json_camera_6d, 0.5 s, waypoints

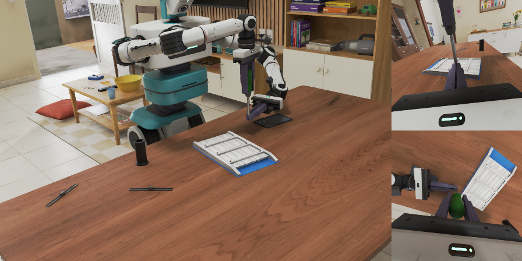R 206 -164 1685, 7 92 39, -61 35 -71, 35. L 221 -56 1739, -61 45 -66, -78 -19 59, 2. Base. Camera 722, -7 -92 -39
{"right": {"position": [0.206, -0.164, 1.685], "rotation": [0.787, 0.187, -0.588, -0.613, 0.346, -0.710], "gripper": 0.035}, "left": {"position": [0.221, -0.056, 1.739], "rotation": [-0.140, -0.873, -0.467, -0.783, -0.191, 0.592], "gripper": 0.002}, "base": [0.000, 0.000, 0.000]}

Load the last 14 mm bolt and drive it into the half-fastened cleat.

{"right": {"position": [0.207, -0.157, 1.688], "rotation": [0.787, 0.189, -0.587, -0.613, 0.346, -0.710], "gripper": 0.000}, "left": {"position": [0.221, -0.057, 1.739], "rotation": [-0.142, -0.879, -0.456, -0.781, -0.183, 0.597], "gripper": 0.000}, "base": [0.000, 0.000, 0.000]}
